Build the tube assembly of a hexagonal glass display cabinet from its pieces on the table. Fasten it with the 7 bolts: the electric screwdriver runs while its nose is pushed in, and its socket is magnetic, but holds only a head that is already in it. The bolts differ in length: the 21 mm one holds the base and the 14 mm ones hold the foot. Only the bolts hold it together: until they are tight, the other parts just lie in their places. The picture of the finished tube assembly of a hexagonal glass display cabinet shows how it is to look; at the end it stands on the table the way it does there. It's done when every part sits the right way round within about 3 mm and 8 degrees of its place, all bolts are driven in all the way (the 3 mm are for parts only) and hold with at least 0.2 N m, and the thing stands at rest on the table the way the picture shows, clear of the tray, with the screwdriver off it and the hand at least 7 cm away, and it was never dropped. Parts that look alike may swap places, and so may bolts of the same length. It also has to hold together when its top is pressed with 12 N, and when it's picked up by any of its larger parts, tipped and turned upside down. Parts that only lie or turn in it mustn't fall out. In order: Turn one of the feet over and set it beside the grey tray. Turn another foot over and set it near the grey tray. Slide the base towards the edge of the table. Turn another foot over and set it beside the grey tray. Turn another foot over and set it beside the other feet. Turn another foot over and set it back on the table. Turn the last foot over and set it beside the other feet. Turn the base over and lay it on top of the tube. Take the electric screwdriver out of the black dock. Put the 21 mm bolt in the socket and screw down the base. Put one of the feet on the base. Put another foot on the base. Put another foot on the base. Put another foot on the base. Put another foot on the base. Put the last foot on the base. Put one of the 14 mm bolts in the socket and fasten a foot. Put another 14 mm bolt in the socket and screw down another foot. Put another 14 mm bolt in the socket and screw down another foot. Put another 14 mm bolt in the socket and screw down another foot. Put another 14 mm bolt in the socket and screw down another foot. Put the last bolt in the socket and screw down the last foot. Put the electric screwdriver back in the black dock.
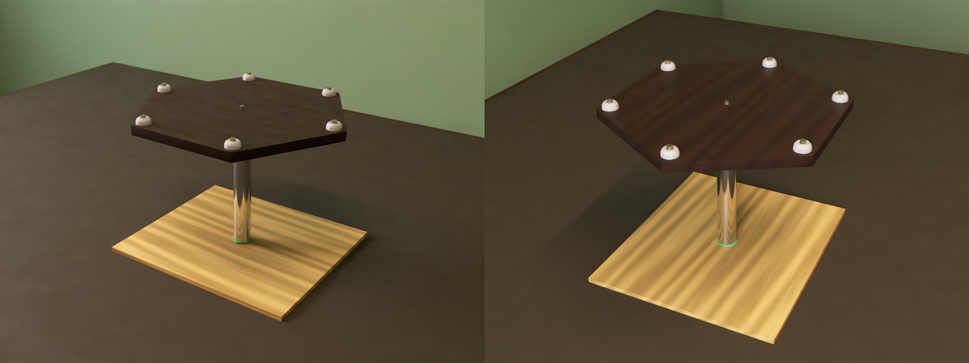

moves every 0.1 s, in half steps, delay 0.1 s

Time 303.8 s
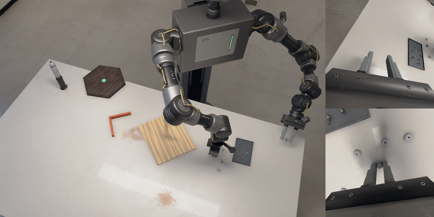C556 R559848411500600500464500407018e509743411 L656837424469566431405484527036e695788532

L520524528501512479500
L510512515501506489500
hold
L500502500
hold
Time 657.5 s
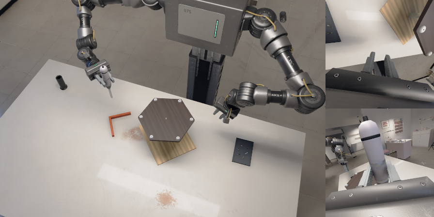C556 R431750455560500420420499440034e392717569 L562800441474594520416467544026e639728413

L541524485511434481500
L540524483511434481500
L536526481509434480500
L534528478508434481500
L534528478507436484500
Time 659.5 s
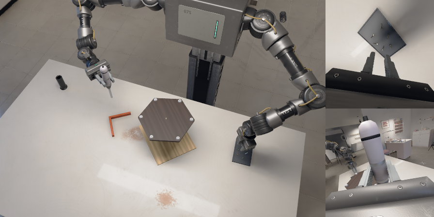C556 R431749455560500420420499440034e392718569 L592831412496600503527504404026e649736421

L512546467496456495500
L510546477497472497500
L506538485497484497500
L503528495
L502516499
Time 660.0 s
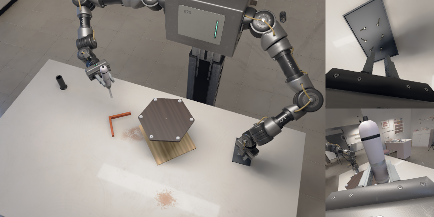C556 R431750455560500420420499440034e392718569 L595843404500600500561500421026e645742421

hold
hold
hold
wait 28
L500500500500498500497
L501504502500492500500
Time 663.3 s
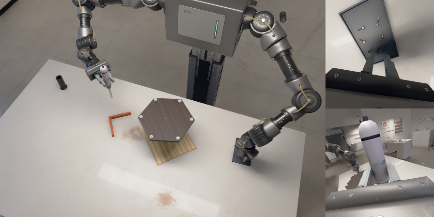C556 R431750455560500420420499440034e392718569 L596845403500600499562499422026e645743422

L501506502500490500500
L501508502500492500497
L500506500
L500508500500500500497
L500508500
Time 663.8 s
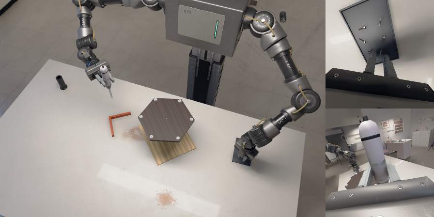C556 R431750455560500420420499440034e392718569 L596846403501600500566499425017e644744422

L501510502500500500497
L503510500
L503510500500500500497
L501510502
L501510502
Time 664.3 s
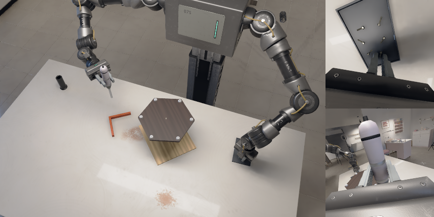C556 R431750455560500420420499440034e392718569 L596849403501600500566499425011e643745422

L501508502
L500500500
hold
L500500500500500500503
L500500500500500500503
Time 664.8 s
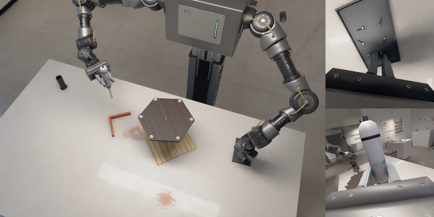C556 R431750455560500420420499440034e392718569 L596849404501600500566499425011e643746423

L501500502500500500497
hold
hold
L500500500500500500497
hold
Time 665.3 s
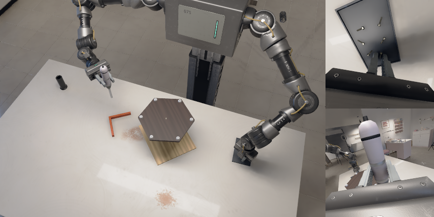C556 R431750455560500420420499440034e392718569 L596849404501600500566499425006e643746423

L500500500500500500497
hold
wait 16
R503498500
R509496495 L500494500
R520494486500498500500 L500486500
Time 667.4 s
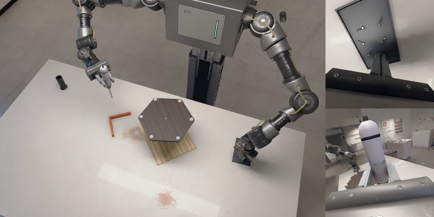C556 R431750455560500420420499440034e392718569 L596849404501600500566499425002e643746422

R540488476500494500500 L500474500500502500500
R559484465500490500500 L500466503500506503500
R577482458500490500500 L494462505498516507500
R589482454500488500500 L488464510499528511500
R596480453500486500500 L483468517497544515500
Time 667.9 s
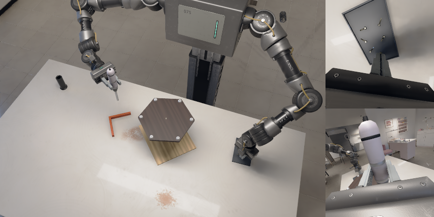C556 R440747450564500423423499436034e391722562 L595844404500600499564500423002e646742422

R600478452500486500500 L478474523495556519500
R600480455500486500500 L475476526492562522500
R601484460500486500500e509524416 L473478527489562524500
R603490465500486500500 L475480526488560523500
R608494475500486500500 L476482524485560523500
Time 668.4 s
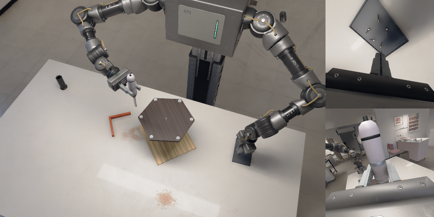C556 R467743437573500432432500427034e392729543 L589836409482598498520502402002e654738426

R606496481500486500500 L475480526482560522500e529484517
R604498485500484500500 L474478529480560524500
R601500491500484500500 L473476530478560523500
R603504497500484500500 L471478531473560524500
R606508504500486500500e536524430 L473478527470560524500
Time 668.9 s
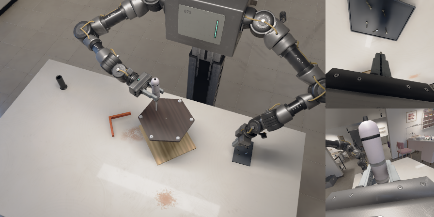C556 R493742431582500442442500418034e398736523 L583831416463593498470486406002e662735430

R610510512500484500500 L475478526468558524500
R608512519500484500500 L475476526465556523500
R604514524500484500500 L474478529463556525500
R602516531499486498500 L474476529462554523500
R604518537499484498500 L474476529459552523500
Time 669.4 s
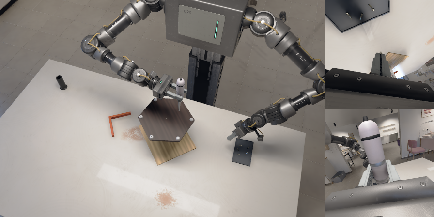C556 R520745434589501454454499411034e409743506 L576826423444583497435454439002e668734435

R601520542500484500500 L474474529456548522500
R595522541500486500500e553530460 L475474526455548524500
R585524542500488500500 L475476526454546522500
R573522539500490500500 L473476527451544522500
R552518530500492500500 L473476527449542523500
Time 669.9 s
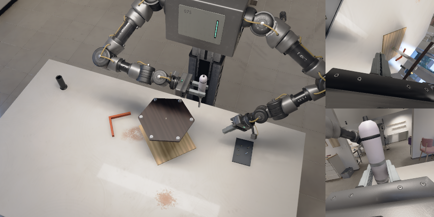C556 R543750442593500464464499407034e422752495 L570820429429570497431429487002e671735440

R531510519 L474476529446540523500e503508507
R512506508500498500500 L474476529445538521500
L474474529444536522500
L474476529444534522500
L476476527442530521500
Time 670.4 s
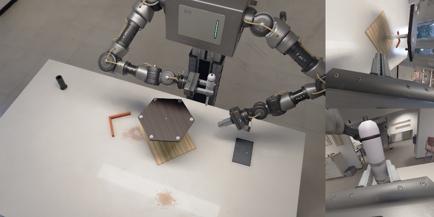C556 R552754447595500468468499405034e428756493 L563814436415552497453426548002e672737442

L477476526442526521500
L479476525442524521500
L479476525442522521500
L477476526439522521500
L476476527439518521500
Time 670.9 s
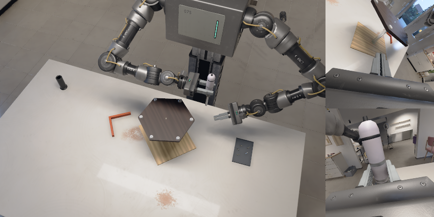C556 R552754447595500468468499405034e428756493 L558808442407536496478450584002e671743445

R501498502 L475474526442516521500
L472470523451512516500e486520499
L470468514463508512500
L469466507478504508500
L473468504491502505500
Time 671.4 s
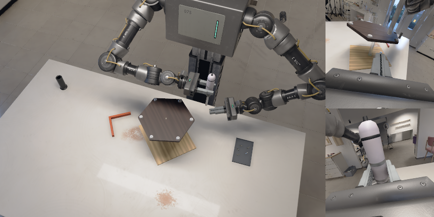C556 R552754448595500468468499405034e428756493 L551800448402517497496496600002e668748445

L478476502
L486484501
L493492501
hold
hold
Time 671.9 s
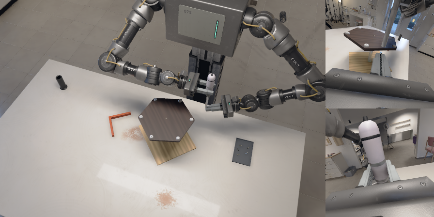C556 R552754448595500468468499405034e428756493 L546795449401515497497500600002e667749444

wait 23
L498496501
L498488501
L498484501
L501486502
L501488502
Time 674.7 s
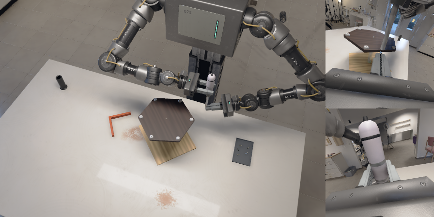C556 R552754447595500468468499405034e428756493 L546793449401515497497499600002e667748444

L500490500
L498492501
L498494501
L498494501
L500492500
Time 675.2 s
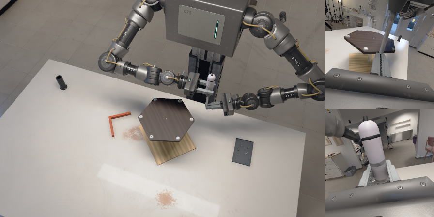C556 R552754447595500468468499405034e428756493 L546791449401515497497499600002e668747444

L500492500
L498492501
L498490501
L500490500
L500490500
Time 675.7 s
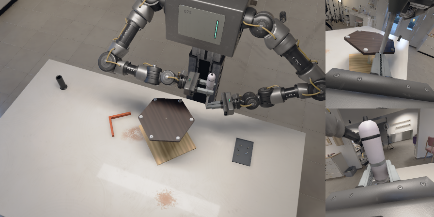C556 R552753447595500468468499405034e428756493 L546790449401516497497499600002e668746444

L500490500
hold
L498494501498500504500
L498496501499500508500
L498496501500500513500
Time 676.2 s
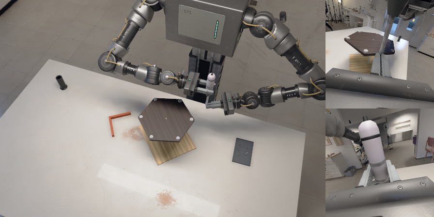C556 R552753447595500469469499405034e428756493 L546789449401515497497500600001e669746443

L497496500500500516500
L497496500498500517500
L497496500500500516500
L498496501500498513500
L500498500499498508500
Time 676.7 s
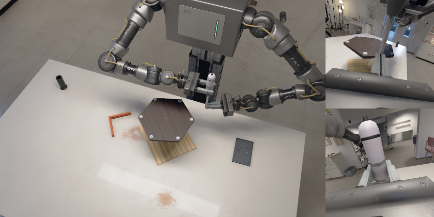C556 R552753447595500468468499405034e428756493 L546789449400503497497500600002e667749445

L500502500499500506500
L498502501
hold
hold
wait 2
L500498500
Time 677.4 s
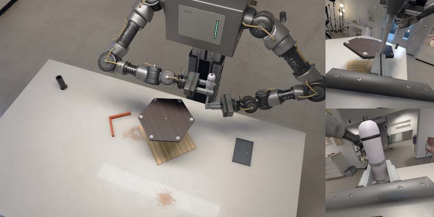C556 R552754447595500468468499405034e428756493 L545790449400501497497500600002e666751446

hold
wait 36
L500498500500500500540
L500498500500500500540
L500498500501500502540
L500498503500500503540
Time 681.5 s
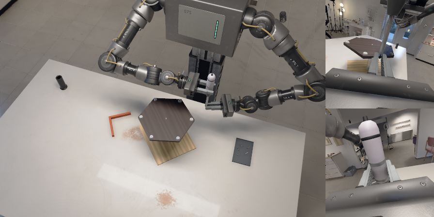C556 R552754448595500469469499405034e428756493 L546790449400501497497500600016e666751445

L500502503500500500540
L501502502500500500540
L500500500500500500540
L500500500500500500534
hold
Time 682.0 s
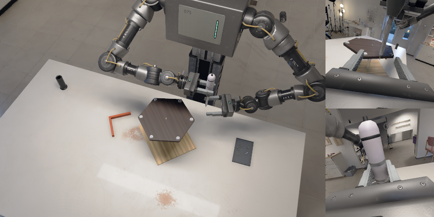C556 R552754447595500468468499405034e428756493 L546790449400500497497500600081e666751446

hold
hold
L501500502
L504500502
L508500501
L514500501
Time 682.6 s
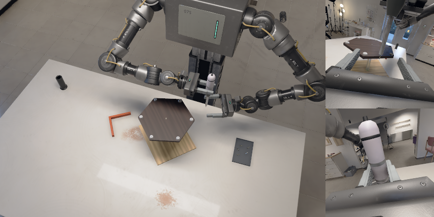C556 R552754447595500468468499405034e428756493 L546790449400500497497499600100e667751446

L521502501499500498500
R495498497 L516502497499504493500
R486498489 L497502490499508486500
R470498475 L468502482498516478500
R452500466 L441500475496522470500e463474438
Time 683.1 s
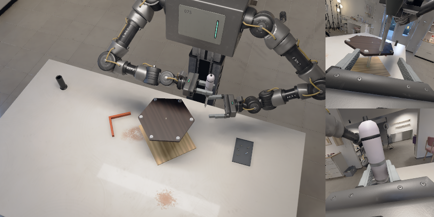C556 R551754446595500469469499405034e427756493 L548790448400507501501500600100e669747445

R439500457 L426500472497526464500
R431502450 L422502470497526461500
R438506452 L435504473496522467500
R454514465 L456500481497516477500
R475520482 L477498490499508486500
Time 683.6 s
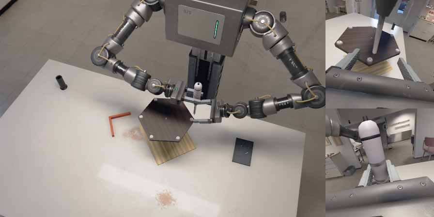C556 R536755435595500469469499405034e420750496 L531791441408534519521500598100e655742428

R491522495
R500520500 L498500501
R501512502
R500508500
hold
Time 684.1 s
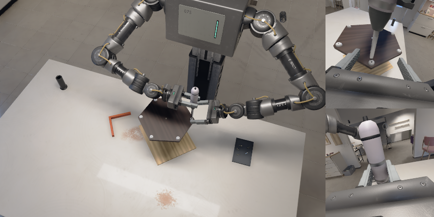C556 R534760434595500469469499405034e420751497 L529791440410538521523500597100e651741424

R500500500
hold
hold
hold
hold
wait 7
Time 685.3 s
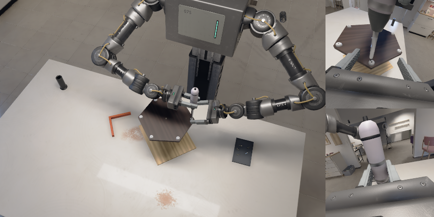C556 R534760433595500468468499405034e420751497 L529791440410538521523500597100e651741425

hold
hold
hold
hold
hold
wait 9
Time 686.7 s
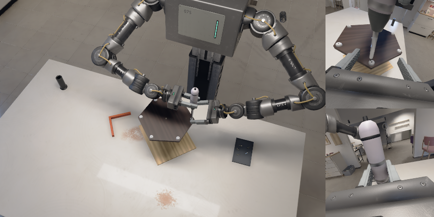C556 R534760433595500468468499405034e420751497 L529791440410538521523500597100e651741425

hold
R501500502
R503502503
R501504504
R501504504
R501502504
hold
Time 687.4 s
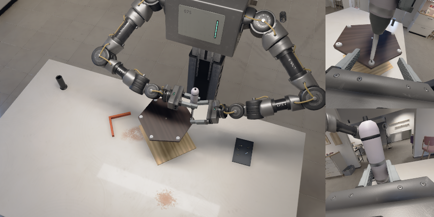C556 R534761434595500468468499405034e420752498 L529791440410538521523500597100e651741425

hold
R500500500
hold
R500502500
R500502500
R500504500
